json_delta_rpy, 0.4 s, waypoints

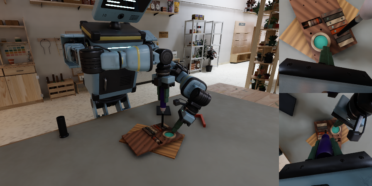R 470 49 196, 0 2 -100, 100 5 0, 34. L 533 72 44, -34 -41 -84, -76 64 -1, 0. Base. Camera 1022 -445 472, -80 51 -31, 55 83 -3

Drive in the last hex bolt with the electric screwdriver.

{"right": {"position": {"x": -10.1, "y": -2.3, "z": 5.2}, "rotation": {"roll": -0.1, "pitch": 0.2, "yaw": 3.1}, "grip": 0.18}, "left": {"position": {"x": -1.7, "y": 1.5, "z": -8.9}, "rotation": {"roll": 0.8, "pitch": 0.3, "yaw": 0.1}}, "base": {"forward": -0.1, "left": -0.1, "turn_left": 0.0}}
